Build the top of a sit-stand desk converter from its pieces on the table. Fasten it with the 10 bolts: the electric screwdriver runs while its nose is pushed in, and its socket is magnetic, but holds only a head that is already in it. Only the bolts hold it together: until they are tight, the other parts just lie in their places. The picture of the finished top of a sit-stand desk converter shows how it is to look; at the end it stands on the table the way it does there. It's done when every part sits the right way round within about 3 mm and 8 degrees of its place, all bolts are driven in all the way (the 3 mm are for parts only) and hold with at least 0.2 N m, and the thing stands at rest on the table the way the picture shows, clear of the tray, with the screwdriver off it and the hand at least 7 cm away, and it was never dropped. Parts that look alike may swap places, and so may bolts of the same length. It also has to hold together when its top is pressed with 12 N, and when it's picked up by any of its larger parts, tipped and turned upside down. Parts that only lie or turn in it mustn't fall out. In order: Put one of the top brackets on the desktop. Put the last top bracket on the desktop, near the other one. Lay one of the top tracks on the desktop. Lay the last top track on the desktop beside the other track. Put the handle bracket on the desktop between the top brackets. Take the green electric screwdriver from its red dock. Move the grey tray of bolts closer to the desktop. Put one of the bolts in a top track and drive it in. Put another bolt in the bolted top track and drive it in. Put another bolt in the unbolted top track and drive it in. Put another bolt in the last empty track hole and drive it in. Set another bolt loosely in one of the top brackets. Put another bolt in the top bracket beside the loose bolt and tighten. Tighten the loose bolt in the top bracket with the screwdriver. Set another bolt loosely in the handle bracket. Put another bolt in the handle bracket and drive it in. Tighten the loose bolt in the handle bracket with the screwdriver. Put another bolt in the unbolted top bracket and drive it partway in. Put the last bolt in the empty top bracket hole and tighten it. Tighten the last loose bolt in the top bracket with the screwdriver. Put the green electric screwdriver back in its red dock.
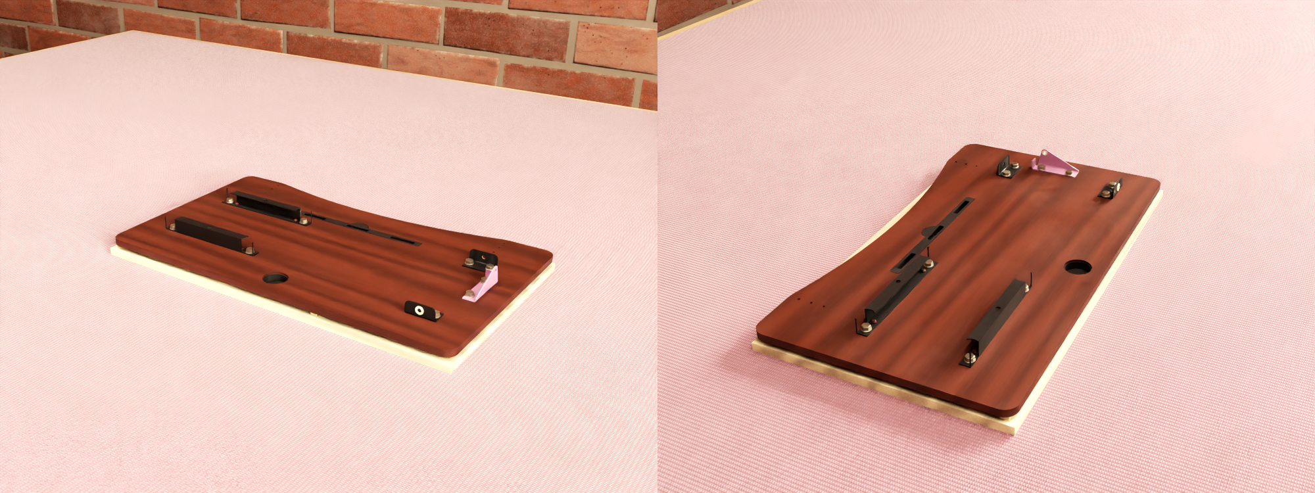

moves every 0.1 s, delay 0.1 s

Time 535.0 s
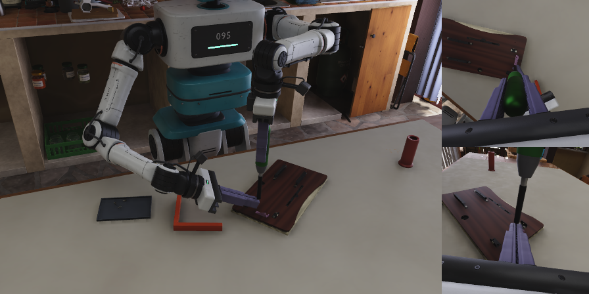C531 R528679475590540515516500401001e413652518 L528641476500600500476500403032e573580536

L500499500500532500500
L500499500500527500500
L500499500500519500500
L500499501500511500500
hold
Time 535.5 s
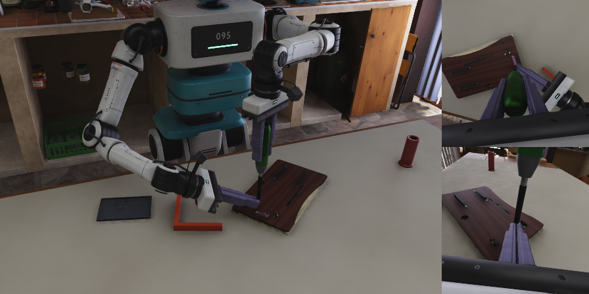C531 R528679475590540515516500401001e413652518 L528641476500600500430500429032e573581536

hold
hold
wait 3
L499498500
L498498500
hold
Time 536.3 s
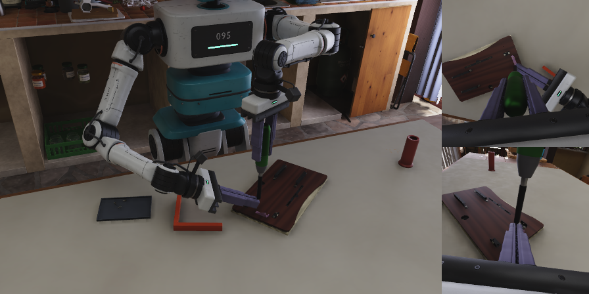C531 R528679475590540515516500401002e413652518 L528641476500600500429500430032e573581536

L498499500
L498499500
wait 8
R501500501500500500514
R501500501500500500508
hold
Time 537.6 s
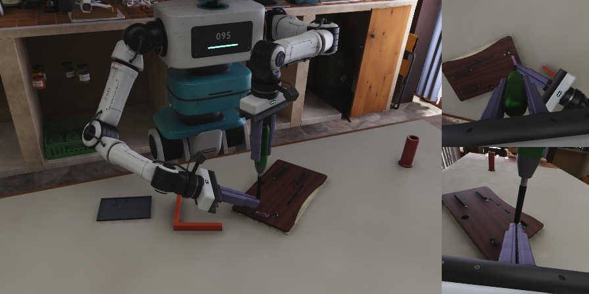C531 R528679475590540515516500401002e413652518 L528641476501600500429501430032e572581536

hold
hold
L501499500
hold
hold
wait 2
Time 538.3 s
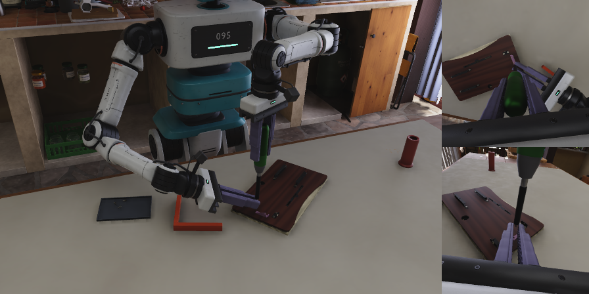C531 R528679476590540515516500401009e413652518 L527641476500600500429500430032e572581536

R499500499
R496501499
R493501499
R489502500
R487502503
R488502508
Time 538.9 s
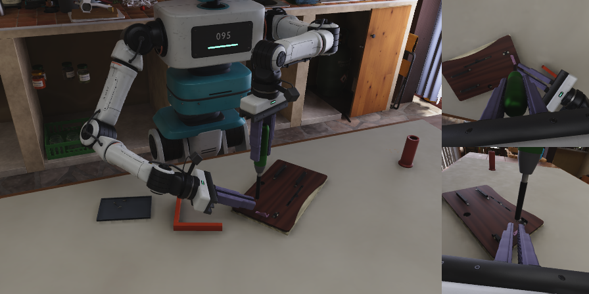C531 R524680475590540515516500401009e411652519 L527641476500600500429500430032e572581536

R493502513499500502500e491500509
R500503516499500504500 L501501500
R508503518499500506500 L501503500
R514505517499500508500 L501506501
R516505514498500509500 L501507501
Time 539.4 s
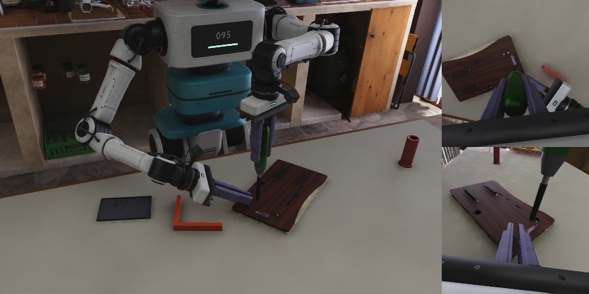C531 R525682484586548514516500401009e408651521 L528643476500600500429500430032e573582536

R515504511498500509500 L502509501
R512504508499500507500 L501509501
R507505505500500504500 L501508501
R503506503500500502500 L500506500
R501505501 L500504500
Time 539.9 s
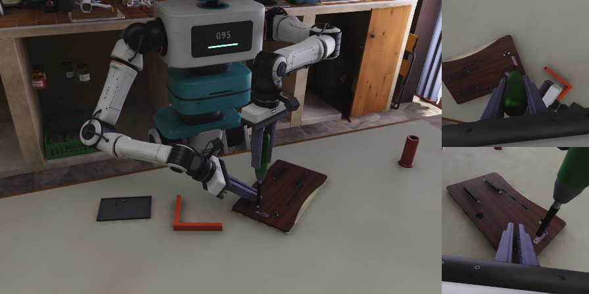C531 R531685488581558513516500401009e412651518 L528648476500600500429500430032e574584536

R500503500 L500502500
R500502500
R500502500 L500500500
hold
hold
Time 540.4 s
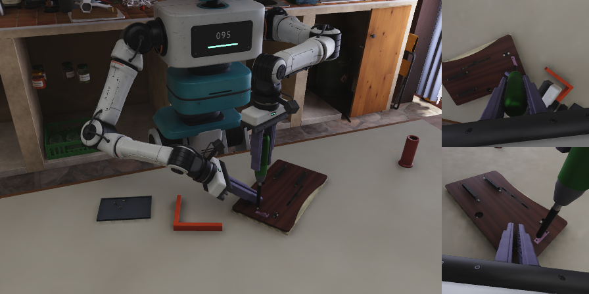C531 R531685488581558513516500401009e412651518 L528649476500600500429500430032e574585536

hold
hold
hold
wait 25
L501500500
hold
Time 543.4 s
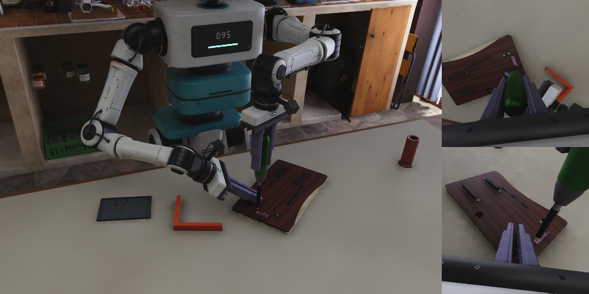C531 R531685488581557513516500401009e412651518 L528649476500600500429500430032e574585536

L500501499
L500502499
L500502500
L501501500
L501501500
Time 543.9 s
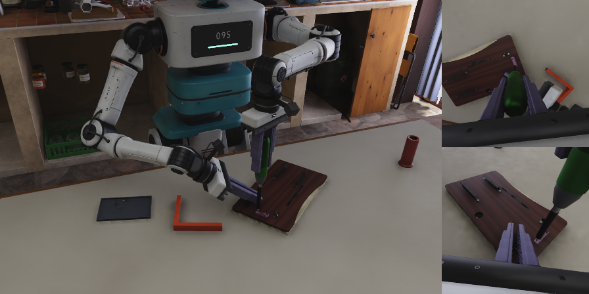C531 R531685488581557513516500401009e412651518 L529650476500600500429500430032e574585536

L500501500
L500501500
L500501500
L500501500
L500501500
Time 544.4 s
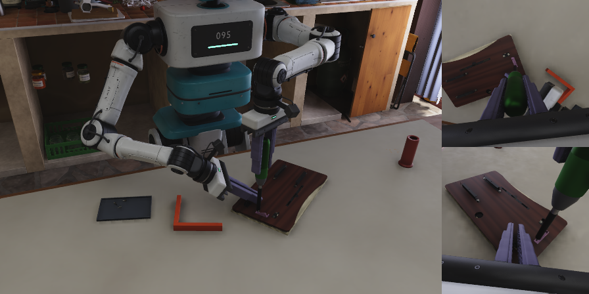C531 R531685488581557513516500401009e412651518 L529651476500600500429500430032e574586536

L500501500
L500501500
hold
L499500500
hold
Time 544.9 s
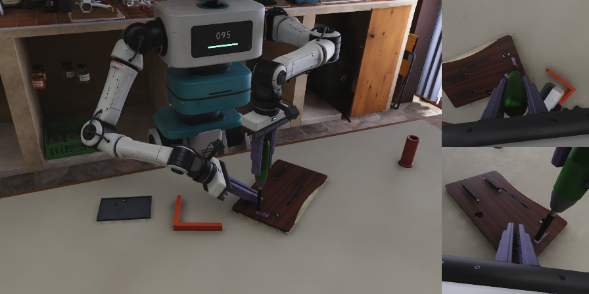C531 R531685488581557513516500401009e412651518 L529652476500600500429500430032e574586536

hold
hold
hold
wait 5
L500500500
L500501500
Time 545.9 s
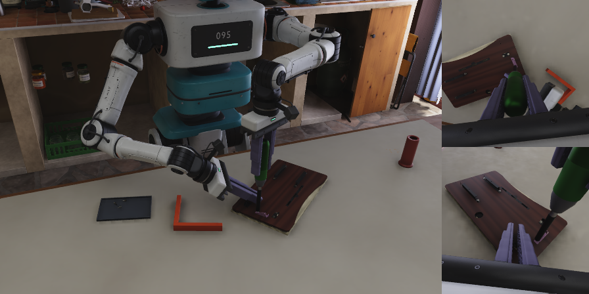C531 R531685488581557513516500401009e412651518 L529652476500600500429500430032e574586536

L500502500
L500502500
L500502500
L500503500
L500504500
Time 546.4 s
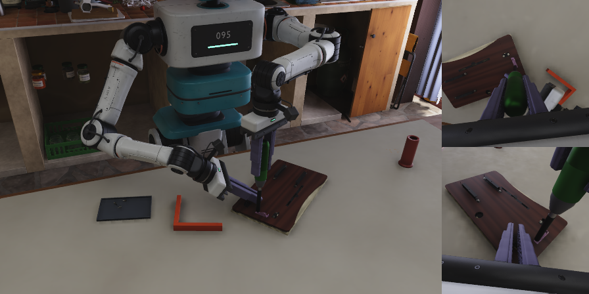C531 R531685488581558513516500401009e412651518 L529653476500600500429500430032e574587536

hold
hold
hold
L500503500
hold
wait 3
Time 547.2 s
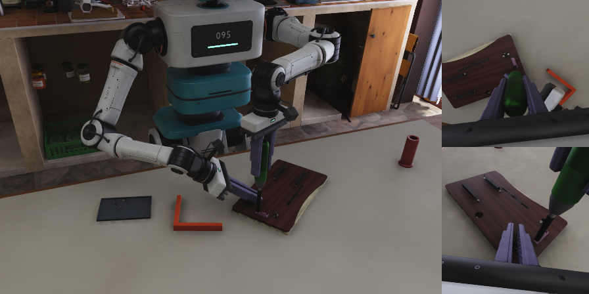C531 R531685488581557513516500401009e412651518 L528653476500600500429500430032e574587536

hold
hold
hold
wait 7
L500502499
hold
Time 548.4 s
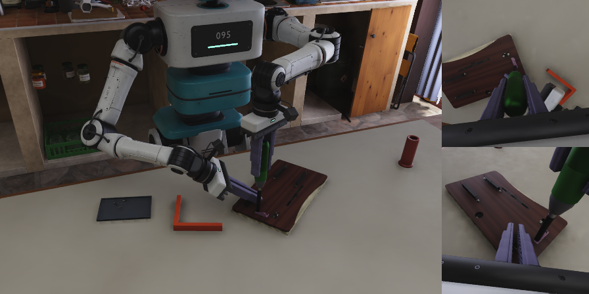C531 R531685488581558513516500401009e412651518 L529653476500600500429500430032e574587536

L500500500
L500500500
L500500500
hold
hold
hold
